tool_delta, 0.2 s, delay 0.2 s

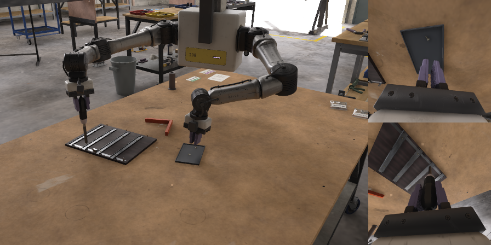R -386 512 1207, 3 100 -7, -87 0 -49, 27. L 56 639 1184, -9 100 0, 86 8 -51, 10. Base. Camera 705, 1 43 90, 100 -2 0

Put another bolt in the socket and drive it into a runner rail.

R500500499500500500473 L501501510497493551501 B500500500
